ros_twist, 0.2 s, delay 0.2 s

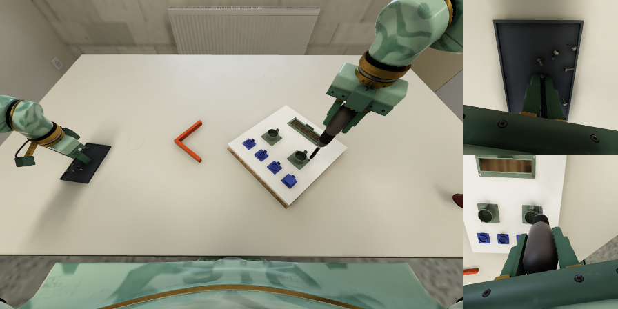R 447 -252 211, 0 -1 -100, -57 -82 0, 34. L 461 504 15, 0 0 -100, 36 93 0, 4. Base. Head 0 58. Camera 172 0 511, 53 0 -85, 0 -100 0

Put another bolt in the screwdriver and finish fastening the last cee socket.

right_twist: {linear: {x: 0.000, y: 0.000, z: 0.000}, angular: {x: 0.00, y: 0.00, z: 0.00}}
right_gripper: {position: 0.000}
left_twist: {linear: {x: -0.002, y: 0.001, z: 0.000}, angular: {x: 0.00, y: 0.00, z: 0.00}}
left_gripper: {position: 0.001}
cmd_vel: {linear: {x: 0.000, y: 0.000}, angular: {z: 0.00}}
head: {pan: 0.00, tilt: 0.00}
